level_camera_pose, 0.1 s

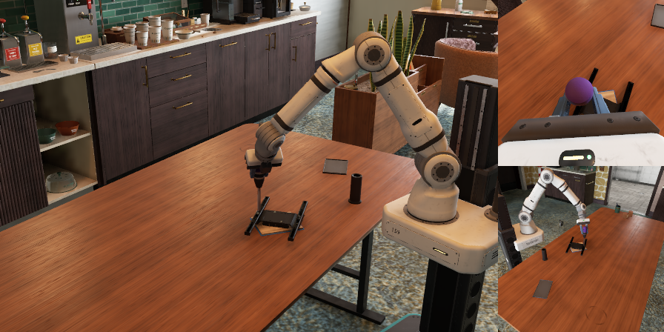R 32 753 1730, -14 80 59, 97 -1 23, 37. Base. Camera 930, 0 39 92, 100 0 0
R508688683486580559597499523037 B500500500

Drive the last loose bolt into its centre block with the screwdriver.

R512685681486579559597500523000
